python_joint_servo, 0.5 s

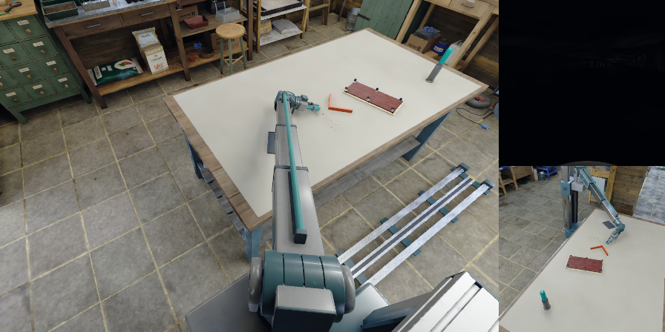R joints 37 72 272 272 -73 -69 -79, 734 -778 21, -34 -86 -37, 93 -37 0, 9. Torso joints 680. Base. Camera 18 130 902, 51 -33 -79, -54 -84 0
arm.servo_j([0.653, 1.263, 0.272, 0.272, -1.268, -1.204, -1.373])
arm.gripper.move(0.009)
torso.move(0.680)
base.move(0.000, 0.000, 0.000)

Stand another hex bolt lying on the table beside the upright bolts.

arm.servo_j([0.652, 1.259, 0.273, 0.272, -1.269, -1.202, -1.369])
